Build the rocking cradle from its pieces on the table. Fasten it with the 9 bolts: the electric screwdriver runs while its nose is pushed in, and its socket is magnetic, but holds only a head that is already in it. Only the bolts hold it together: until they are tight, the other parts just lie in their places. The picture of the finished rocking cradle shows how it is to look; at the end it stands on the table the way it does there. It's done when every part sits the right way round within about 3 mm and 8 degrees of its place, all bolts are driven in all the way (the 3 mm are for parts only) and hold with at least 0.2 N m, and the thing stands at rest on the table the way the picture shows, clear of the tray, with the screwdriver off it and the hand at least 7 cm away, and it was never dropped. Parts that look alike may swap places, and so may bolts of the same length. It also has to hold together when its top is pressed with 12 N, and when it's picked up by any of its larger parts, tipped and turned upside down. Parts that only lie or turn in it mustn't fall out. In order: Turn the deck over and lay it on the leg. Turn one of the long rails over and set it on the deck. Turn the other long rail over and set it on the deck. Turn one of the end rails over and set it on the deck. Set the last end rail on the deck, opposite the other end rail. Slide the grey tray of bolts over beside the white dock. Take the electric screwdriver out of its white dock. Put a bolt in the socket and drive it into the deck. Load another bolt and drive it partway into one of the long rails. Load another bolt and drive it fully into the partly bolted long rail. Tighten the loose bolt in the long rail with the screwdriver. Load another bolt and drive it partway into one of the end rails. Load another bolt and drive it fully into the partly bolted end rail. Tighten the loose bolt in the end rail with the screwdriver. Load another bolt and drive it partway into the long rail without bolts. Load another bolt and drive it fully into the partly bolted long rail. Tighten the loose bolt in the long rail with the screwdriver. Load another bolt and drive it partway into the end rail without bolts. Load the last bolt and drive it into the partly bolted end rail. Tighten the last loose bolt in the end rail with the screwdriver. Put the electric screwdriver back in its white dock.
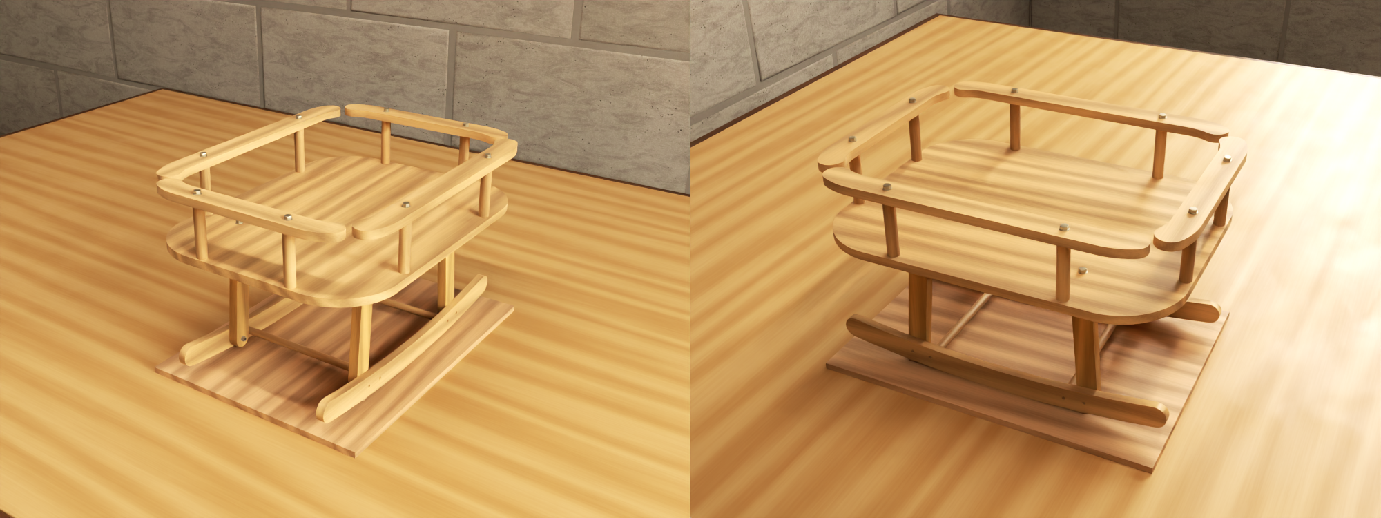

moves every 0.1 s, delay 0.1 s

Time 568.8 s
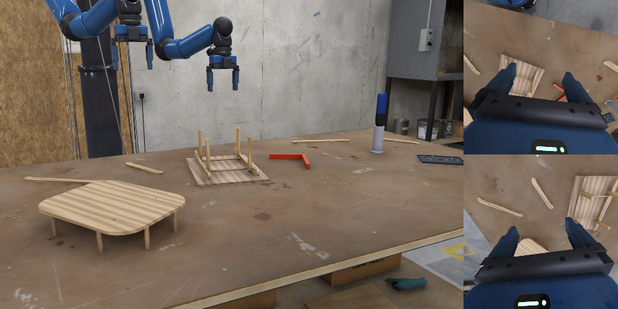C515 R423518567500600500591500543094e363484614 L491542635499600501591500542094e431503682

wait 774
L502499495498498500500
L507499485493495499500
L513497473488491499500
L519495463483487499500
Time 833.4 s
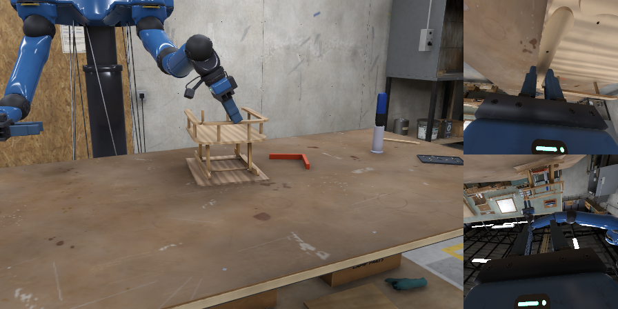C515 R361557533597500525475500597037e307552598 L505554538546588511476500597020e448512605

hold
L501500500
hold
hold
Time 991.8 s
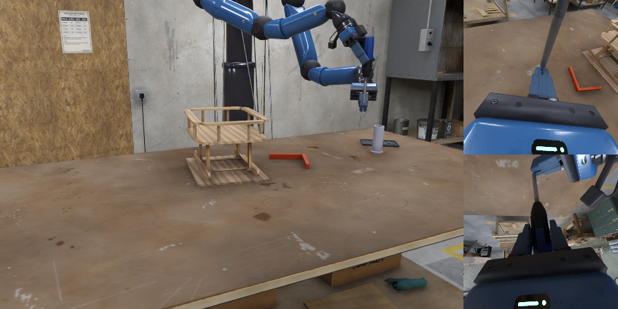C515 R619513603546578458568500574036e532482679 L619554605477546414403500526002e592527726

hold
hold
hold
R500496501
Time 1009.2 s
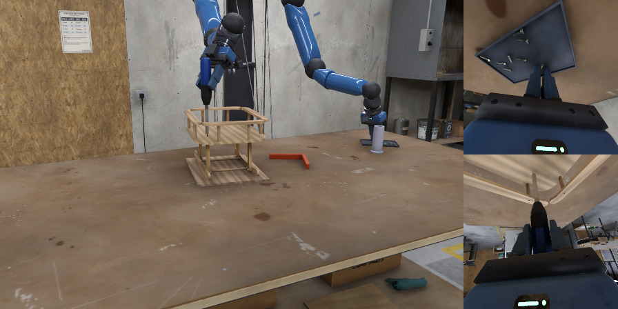C515 R480530550465579450581500442036e484494657 L658600675525594523433500575009e597526725

R500500501
R500500501
R500500501
hold
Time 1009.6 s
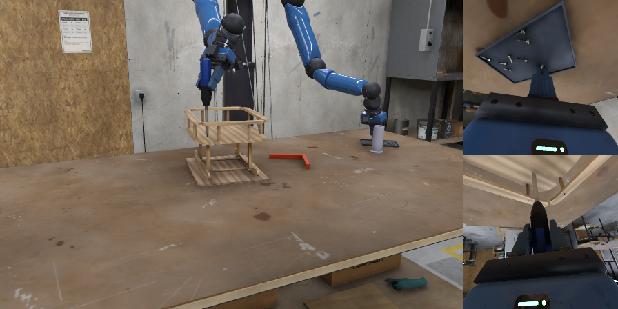C515 R480530550465579450581499442036e484494657 L658600675525594523433500574002e598525725

R500499501
R500499501
R500500501
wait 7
R500500500
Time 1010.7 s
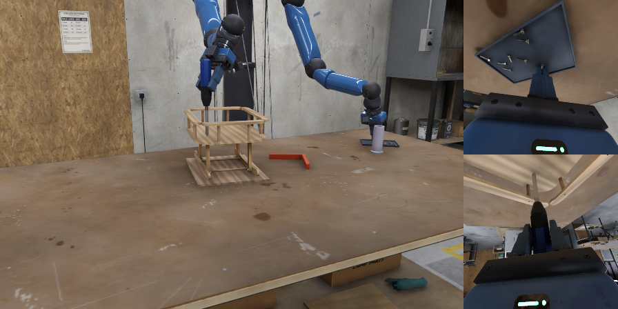C515 R480531550465579449581499442036e484494657 L658600675525594523433500574002e598525725

hold
hold
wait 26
L500499500
R500501500 L500493500
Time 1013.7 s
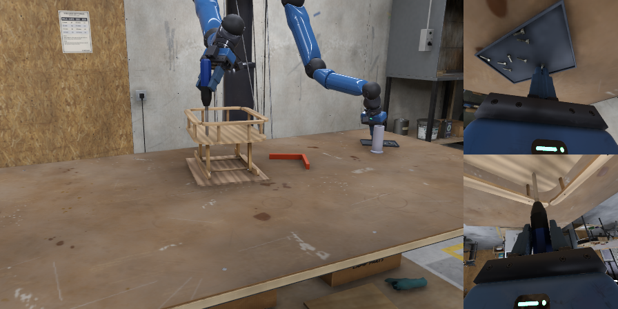C515 R480531550465579450581499442036e484494657 L658600675525594523433500574002e598525725

R500502500 L499484499
R500503500 L496475496499501500500
R500504500 L492469491497501500500
R500504500 L483469483493501501500
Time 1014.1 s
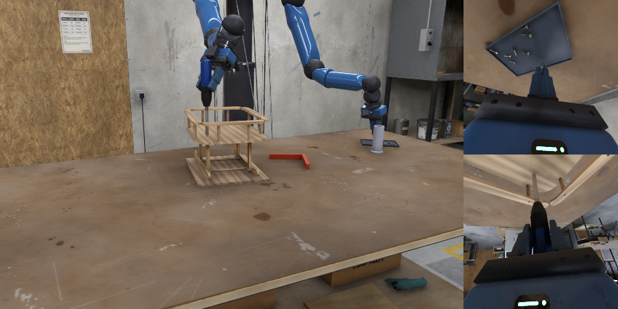C515 R480531550464579449581500442036e484494657 L657591674525594521433501575002e596526726

R499504500 L472472476489501502500
R499505500 L463478471486502503500
R499505500 L458484471485502505500
R499505500 L456488471484503506500
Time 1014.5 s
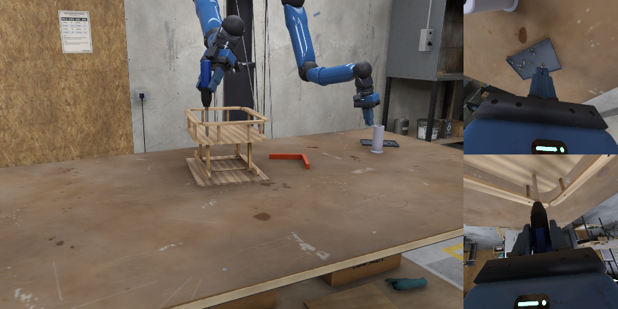C515 R480532550465579449581499442036e484494657 L641579661522598500435515575002e589530731

L455490471484503506500
R500505500 L455492469485502507500
R499505500 L455492467485503508500
L456493466485503509500
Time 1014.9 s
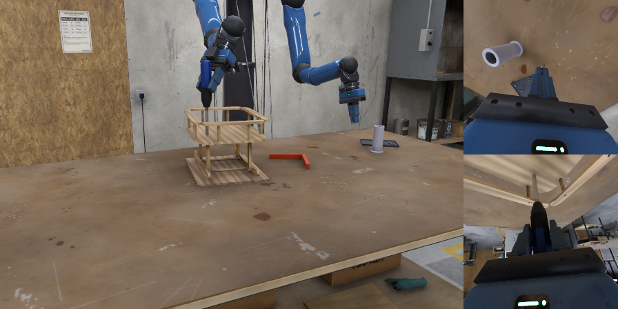C515 R480532550464578449581499442036e484495657 L622575648512596476436526573002e583532734

R499505500 L457494466486503510500
R500505500 L457493466487503510500
L458491466487502510500
L458493465488501511500
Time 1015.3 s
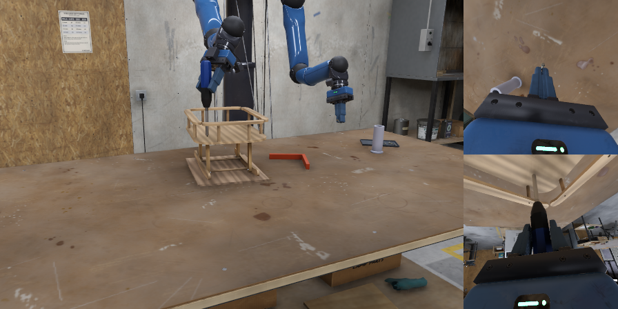C515 R480532550464578449581499442036e484495658 L603572633498590457435532569002e581532734

L457495464489501512500
R500505500 L457495464489501513500
R500506500 L458493465490500513500
L458492465491500513500
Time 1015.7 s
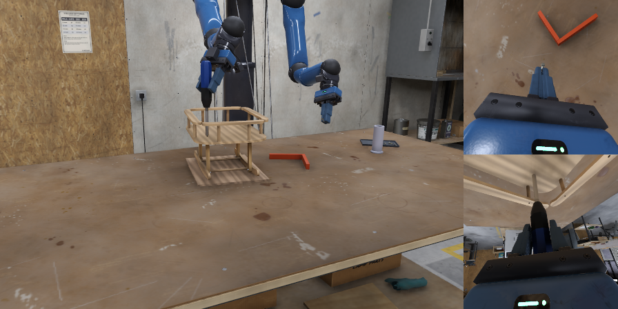C515 R480532550464578449581499442036e484495658 L584569617481580443430530565002e579530729

L458492465491499514500
L458493467492498514500
R500505500501500500500 L458492469493498515500
L458491469494497516500
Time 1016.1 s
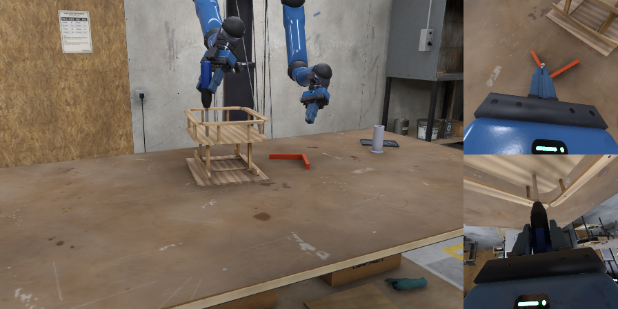C515 R480532550464578449581500442036e485495657 L566565602467567434423522560002e577528721

L459491469494495516500
R499505501 L459491471495495516500
L460491475496495515500
L467493481497495513500
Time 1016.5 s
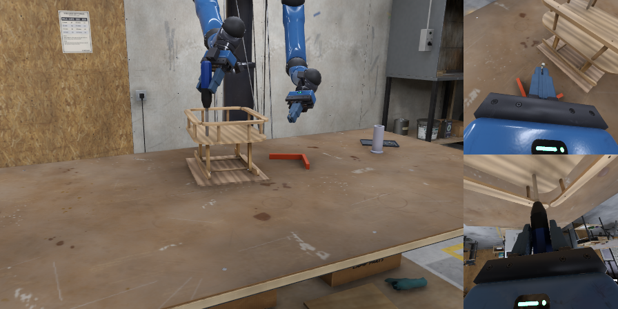C515 R480532551464578449581499442036e485495658 L548561590458553426416508553002e573524713

L476496486499495510500
R500504500 L487498492
R499504500 L496500497500499502500
R499504500
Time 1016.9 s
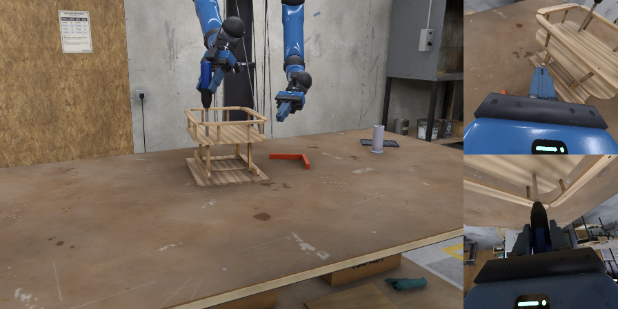C515 R480532550464578449581499442036e485495657 L541560586457548424413500550002e570522711

hold
hold
hold
R500505500
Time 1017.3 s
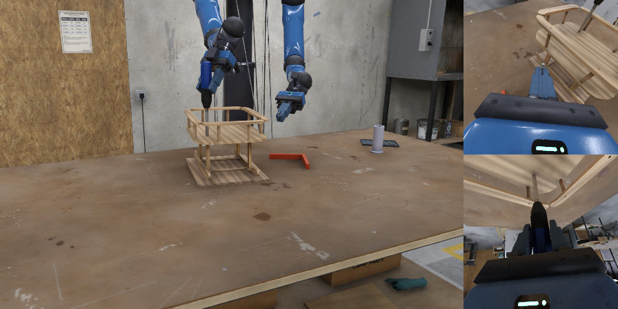C515 R480532550464578449581499442036e484495657 L541560586456547423413500549002e570522711

hold
hold
hold
hold
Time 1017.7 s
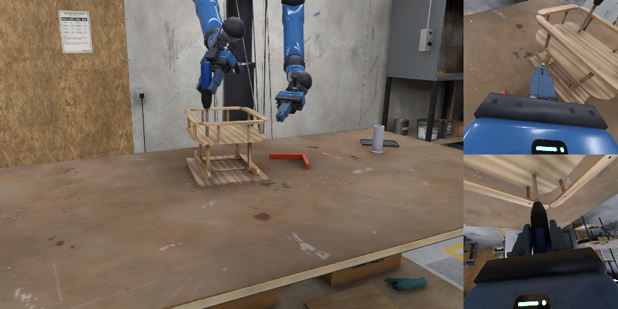C515 R480533550464578449581500442036e485494657 L541560586456547423413500549002e570522711

hold
hold
hold
hold
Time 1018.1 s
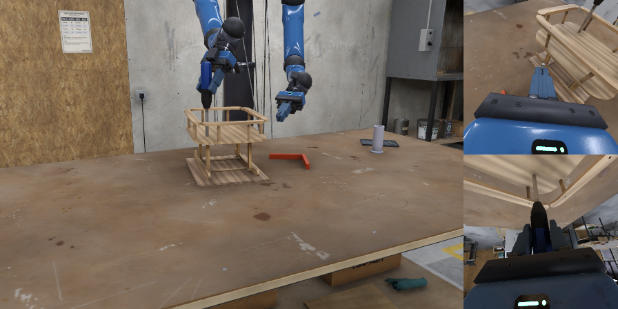C515 R480533550464578449582500442036e485495657 L541560586456547424413500549002e570522711

hold
hold
hold
hold
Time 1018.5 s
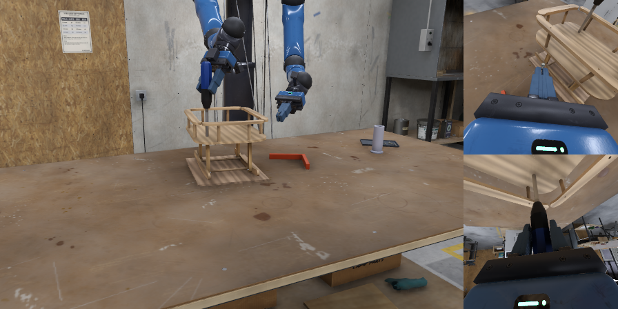C515 R480533550464578449581500442036e485494657 L541560586456547423413500549002e570522711

hold
hold
hold
hold
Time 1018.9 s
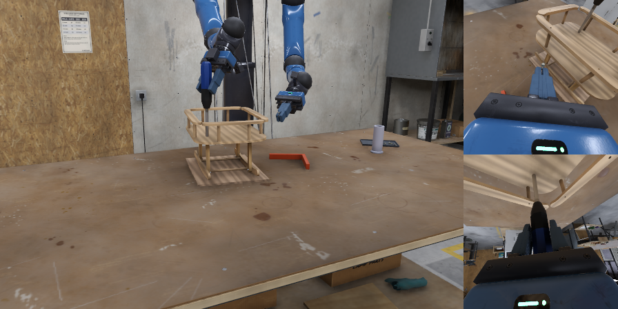C515 R480533550464578449581500442036e485494657 L541560586456547424413500549002e570522711

hold
R499502500500498500500
R499498500500495500500
R499497500500495500500
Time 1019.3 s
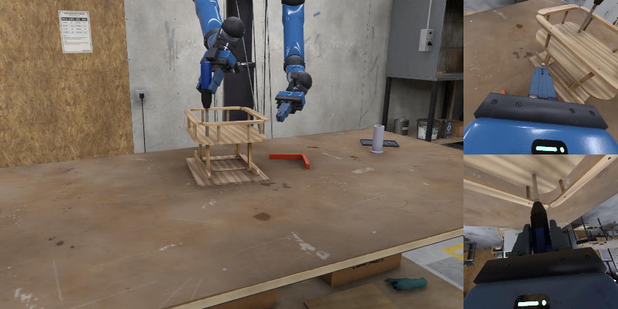C515 R480532550466578448583500445036e484496658 L541560586456548424413500549002e570522711

R499497500
R499495500
R499494500
R499492500
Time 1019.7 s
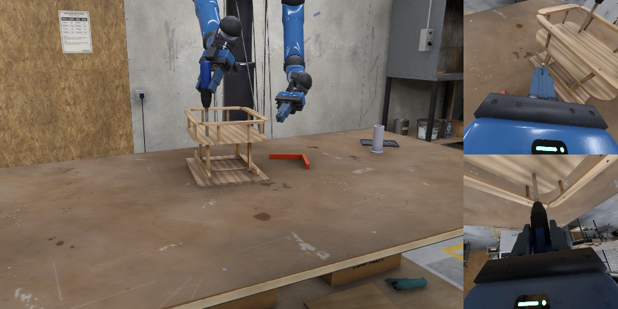C515 R480532550468579448585499447036e483496658 L541560585456548424413500549002e570522711

R500491501
hold
hold
hold
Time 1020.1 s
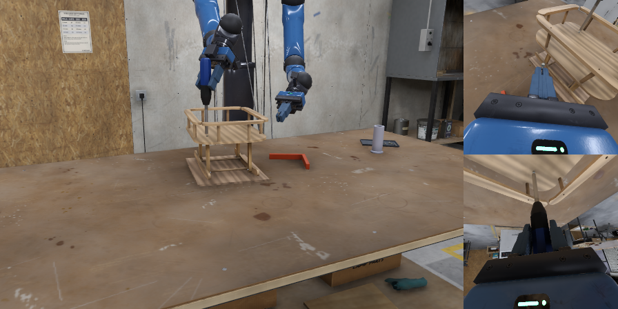C515 R480530550467578447585500447036e484496658 L541560586456548424413500549002e570522711

hold
hold
hold
hold
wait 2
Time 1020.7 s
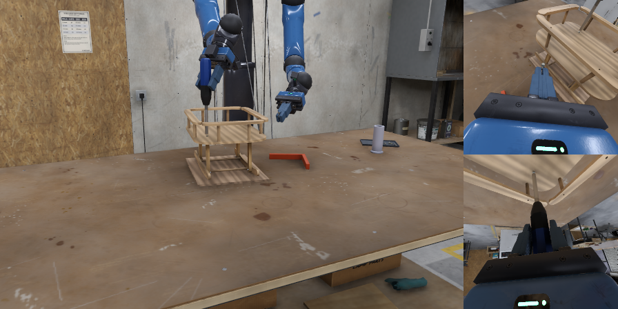C515 R480530550467578447585500447036e484496658 L541560586456548424413500549002e570522711

hold
hold
hold
hold
hold
hold
hold
hold
hold
hold
hold
hold
hold
hold
hold
hold
hold
hold
hold
hold
hold
L500499501
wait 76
R500495501 L500500501500501500500
R500484500 L501502501500504499500
R501473500500499500500 L501503500501507499500
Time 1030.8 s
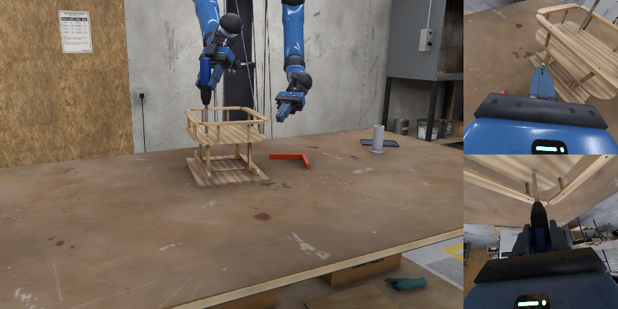C515 R480529550467579448585500447036e484496658 L541561586455548424414500551002e570522711

R505466501501498500500 L501500500501509500500
R512466503501495499500 L501496500500510501500
R529474507502487498500 L501491500499507501500
R544485512503479498500 L501489501500503500500
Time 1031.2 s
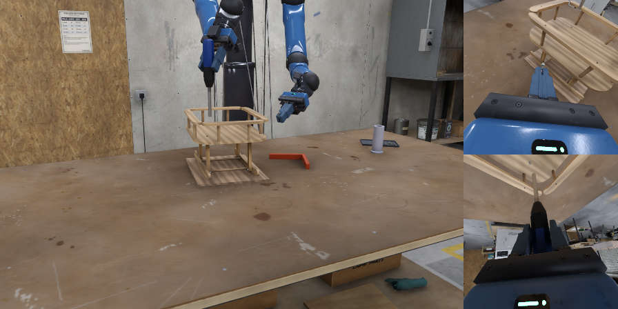C515 R487515551474580446590499456036e485493657 L541560585445548431422500562002e573518705

R551488517502476498500 L500493501500501500500
R551487521501476498500 L501497501
R552489525501475499500
R552490527500474499500 L500499500
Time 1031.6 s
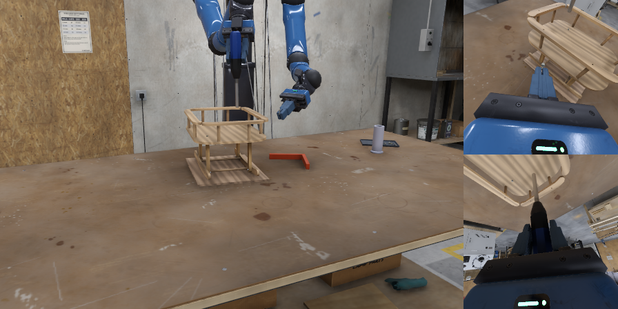C515 R509510560497582443600498492036e490498662 L542558586444548432422500563002e573518705

R551490529499473500500 L499499500
R549490531499473500500
R546492534498473500500
R543495535496474500500
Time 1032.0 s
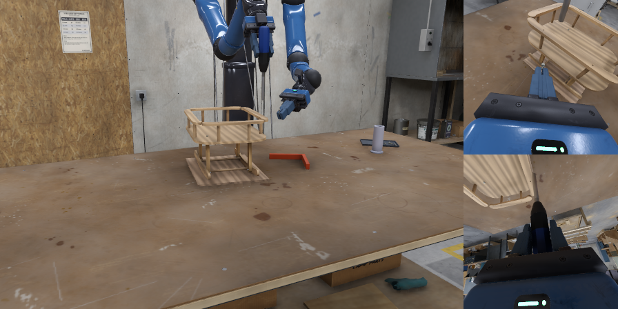C515 R531506574521581445594498533036e494504667 L541558585444548432422500563002e573518705

R535504531496477500500
R525512523497483500500
R513516512499491499500
R503515504500497499500
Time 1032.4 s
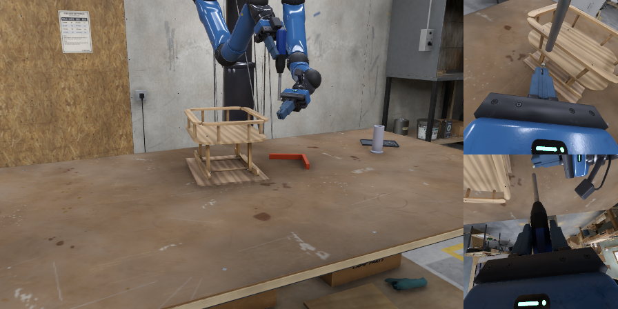C515 R542510584535579449583500556036e495510674 L541558585444548432422500563002e573518705

R498509501500499500500
R498503500
hold
hold
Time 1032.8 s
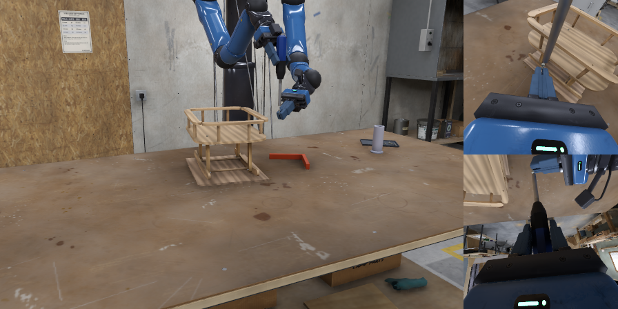C515 R542513584535579449582500557036e494511675 L541558585444548432422500563002e573518705

R499498500
hold
hold
hold
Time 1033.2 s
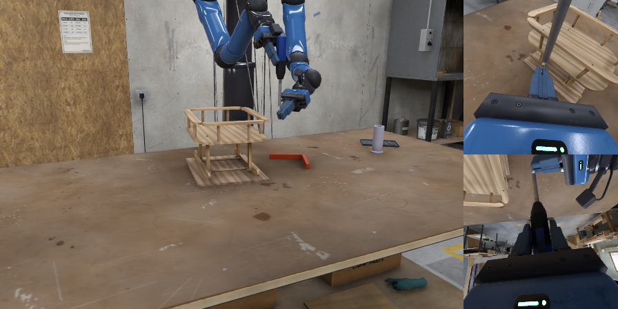C515 R542513583535579449582500557036e494511675 L541558585444548432422500563002e573518705

hold
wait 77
L500498501
L500496502
L500495503
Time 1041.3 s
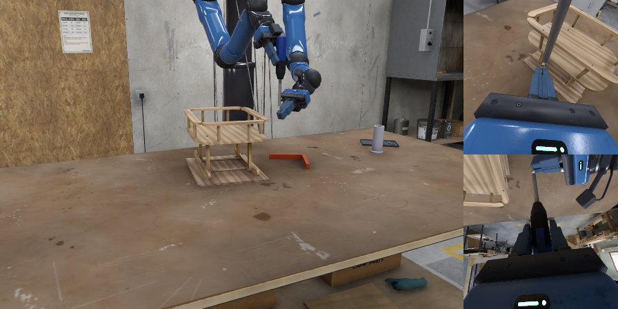C515 R542513583535579449582500557036e494511675 L541557585444548432422500563002e573519706

L499495502500501500500
L499496500
L500497500
L501497500
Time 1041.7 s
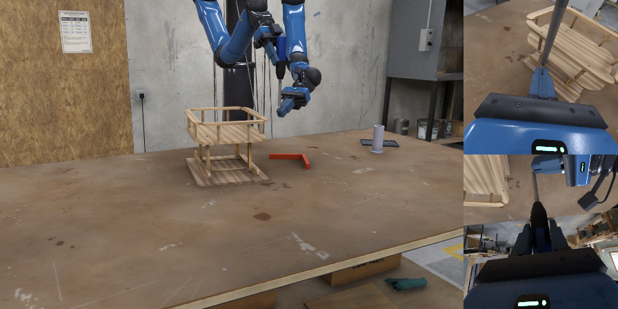C515 R542513583535579449582500557036e494511675 L541556586444548432423500564002e573519706

hold
L500498501
L499498501
L499498501
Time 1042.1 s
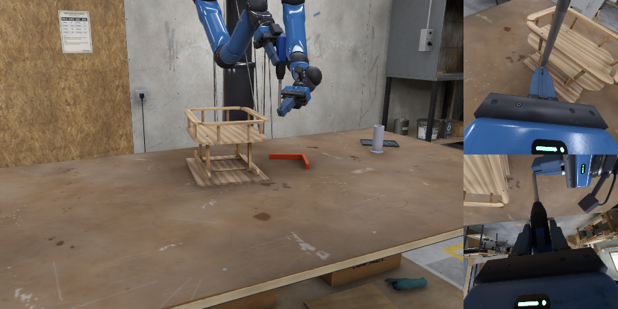C515 R542513583535579449582500557036e494511675 L541555586444548432423500564002e573519706

L500498501
L500498501
L500497500
hold
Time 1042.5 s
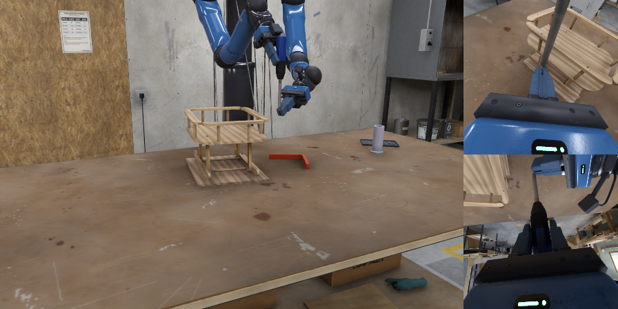C515 R542513583535579450582500557036e494511675 L541555586444548432423499564002e573519706

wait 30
L500499501500500500514
L500499501500500500508
hold
hold
hold
